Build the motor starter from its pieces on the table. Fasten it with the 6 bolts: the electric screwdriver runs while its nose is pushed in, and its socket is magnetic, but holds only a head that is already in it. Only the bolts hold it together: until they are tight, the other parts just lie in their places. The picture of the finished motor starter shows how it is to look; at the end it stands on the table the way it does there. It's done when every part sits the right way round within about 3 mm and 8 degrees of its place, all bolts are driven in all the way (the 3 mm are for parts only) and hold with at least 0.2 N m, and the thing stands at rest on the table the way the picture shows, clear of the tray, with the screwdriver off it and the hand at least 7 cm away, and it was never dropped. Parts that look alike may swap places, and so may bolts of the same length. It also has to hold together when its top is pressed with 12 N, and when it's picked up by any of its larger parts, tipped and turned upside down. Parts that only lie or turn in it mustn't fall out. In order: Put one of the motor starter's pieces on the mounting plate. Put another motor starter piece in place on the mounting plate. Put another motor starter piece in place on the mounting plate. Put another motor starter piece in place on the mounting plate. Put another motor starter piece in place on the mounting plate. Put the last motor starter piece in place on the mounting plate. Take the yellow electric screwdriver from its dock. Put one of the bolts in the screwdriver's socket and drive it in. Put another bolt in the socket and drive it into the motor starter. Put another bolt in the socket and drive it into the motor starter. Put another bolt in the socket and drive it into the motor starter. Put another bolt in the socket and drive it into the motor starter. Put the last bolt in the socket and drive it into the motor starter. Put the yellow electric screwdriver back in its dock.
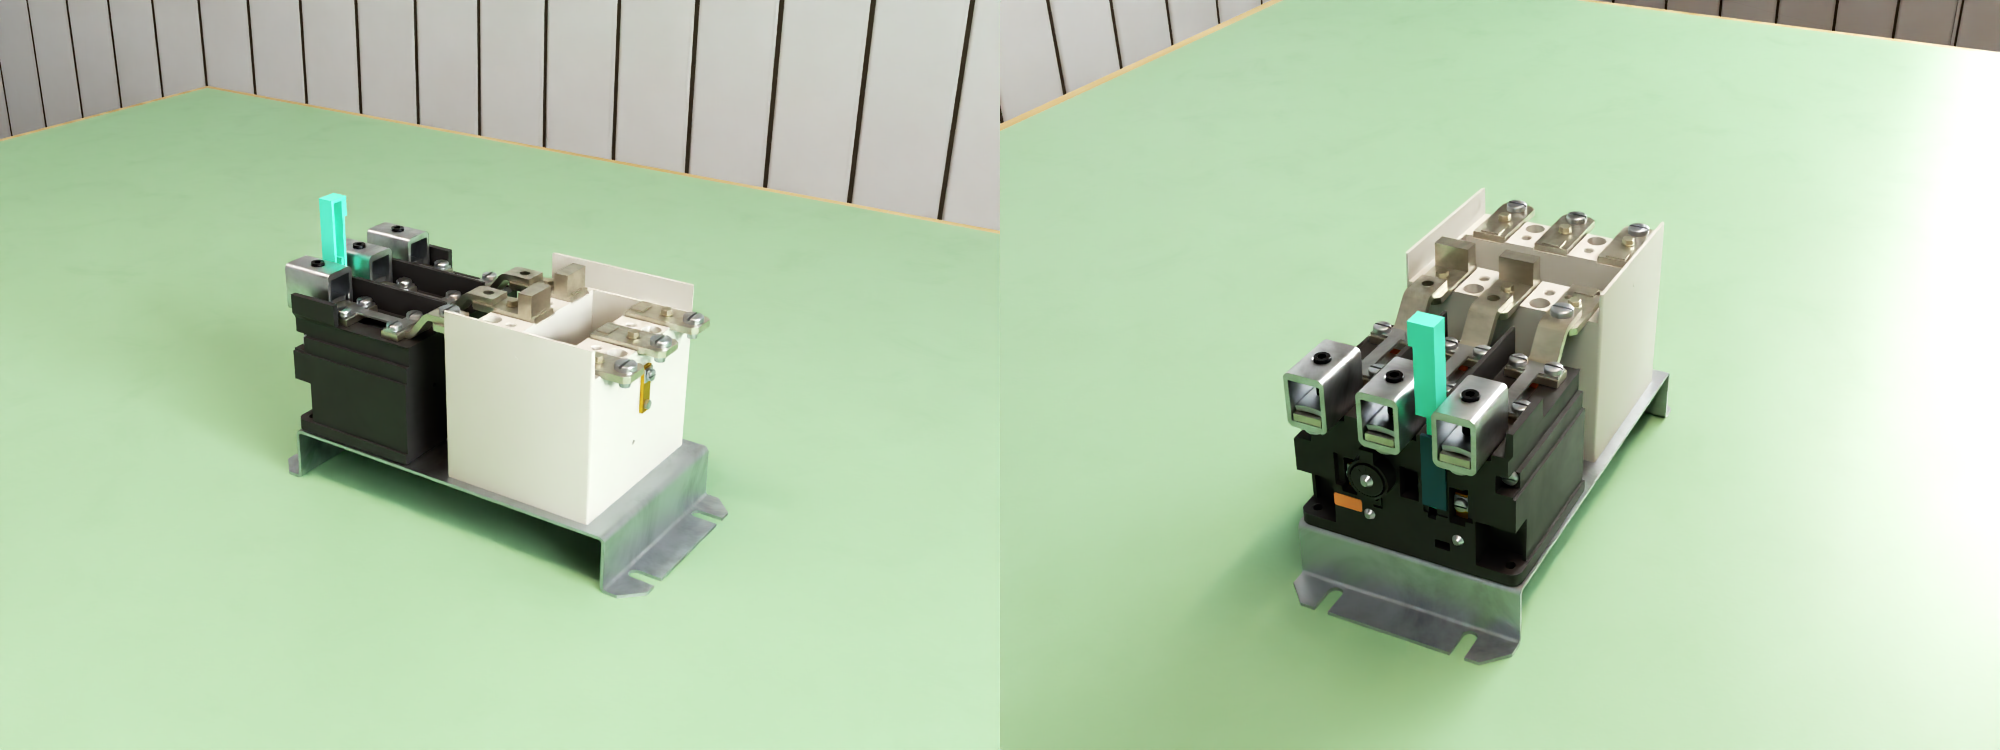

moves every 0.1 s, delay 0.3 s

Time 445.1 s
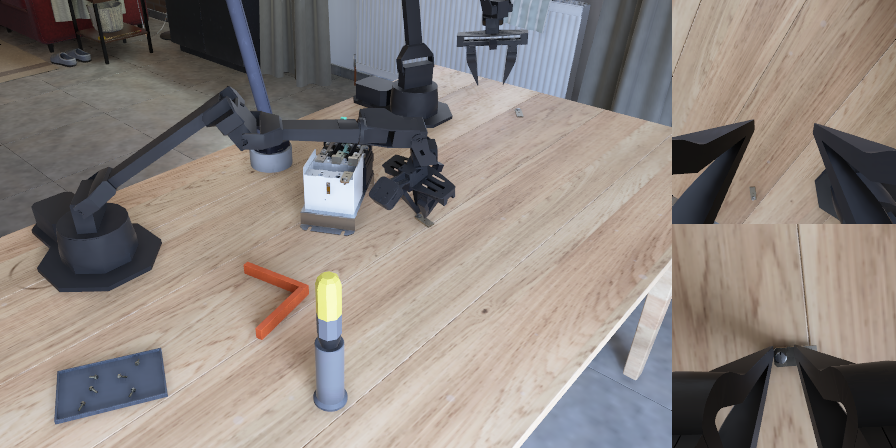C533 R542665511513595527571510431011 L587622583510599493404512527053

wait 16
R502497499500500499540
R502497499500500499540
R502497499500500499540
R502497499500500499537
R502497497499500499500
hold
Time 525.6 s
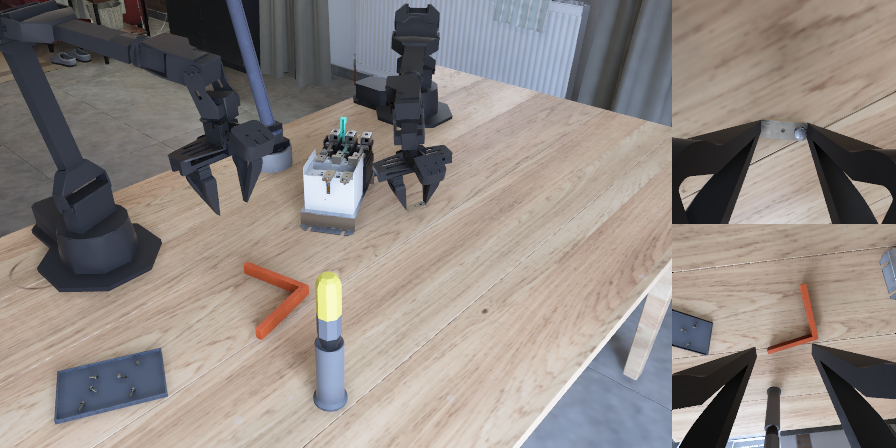C533 R460623450511599498570494572050 L540661512517598503595483524039

L501502494498500501500
L501502497
L501500497
L501498498498500500515
L501497498499500500513
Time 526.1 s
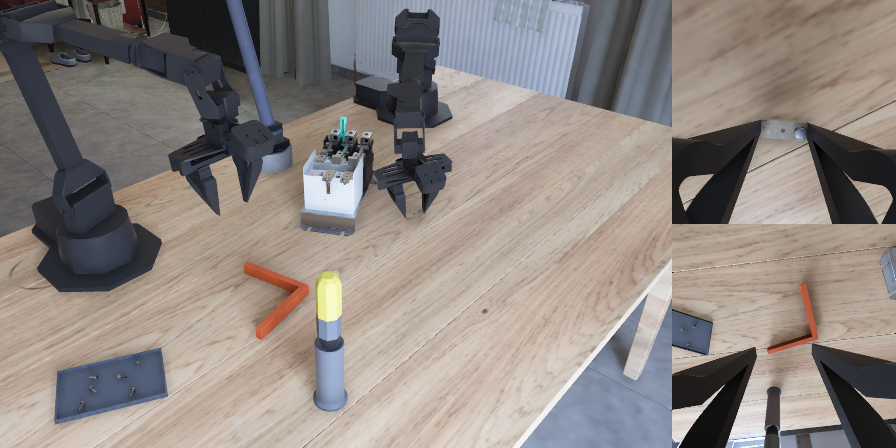C533 R460623450511599498570494572050 L539665511516599503596484525039

hold
hold
hold
hold
hold
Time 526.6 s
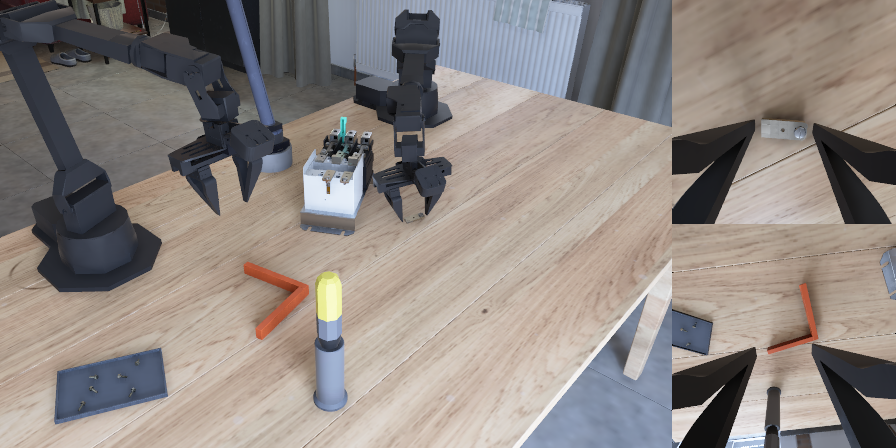C533 R460623450511599498570494572050 L539666511516599502596484524052

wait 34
L501494498498500500500
L499482496496500500500
L498467495494500500500
L499456496493499500500
L502448498
L507441505495497501500
L513442516498496502500
L523445527500494503500
L530448535501492503500
L534448542501491503500
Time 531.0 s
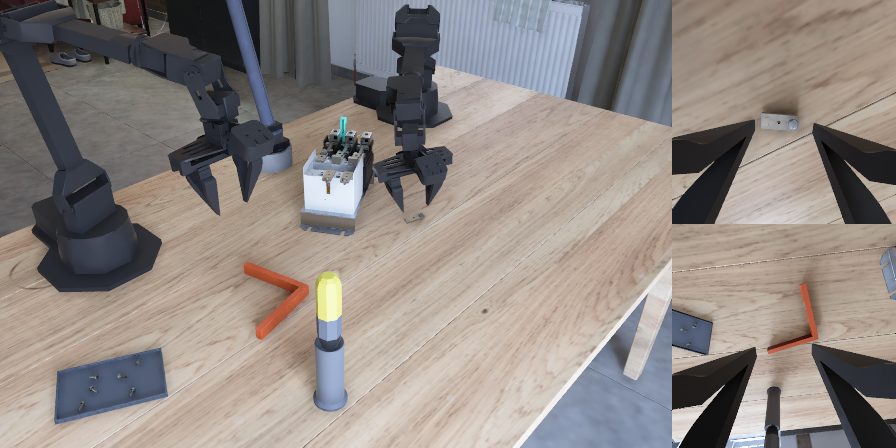C533 R460623450511599498570494572050 L540660512516599502595484526052

L535450547500490503500
L536451549499489504500
L537454548497488503500
L538455547495488503500
L538456548494487502500
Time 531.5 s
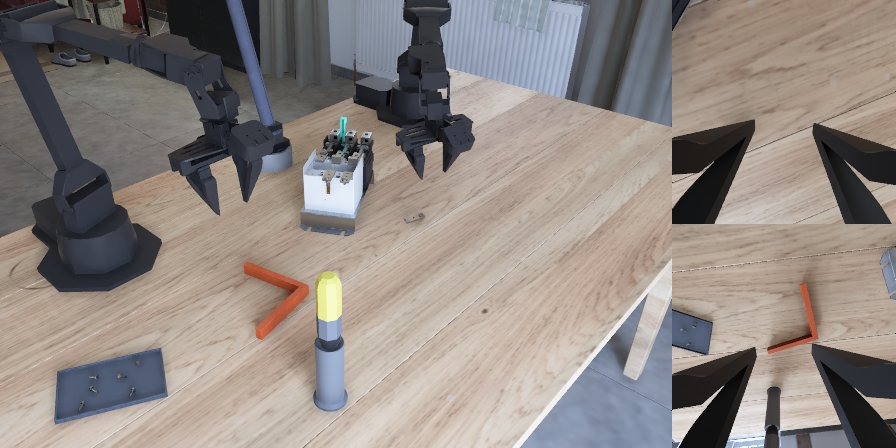C533 R460623450511599498570494572050 L552647529512599512592485535052

L538457550493487502500
L537460552492486502500
L537462553490485501500
L536464554489485500500
L535464554488484498500
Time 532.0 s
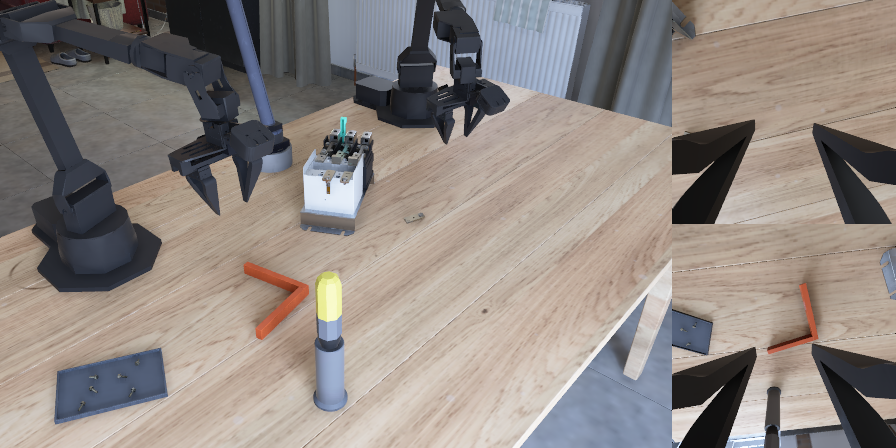C533 R460623450511599498570494572050 L567637549506599512586488550052

L535464555487484497500
L533466553486484496500
L531469550486485495500
L526474542487487495500
L519480532490490495500
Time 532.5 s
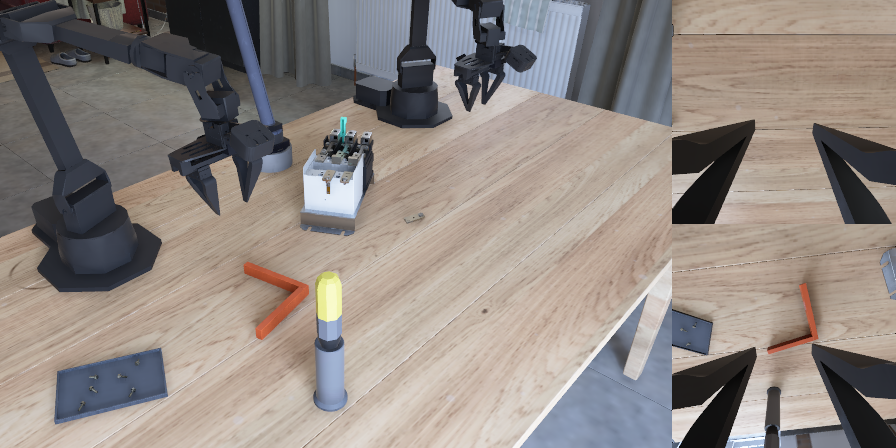C533 R460623450511599498570494572050 L579628567506600504575493566052

L512486520492493496500
L506490511
L504493504496498498500
L503495500
L502495499498500499500
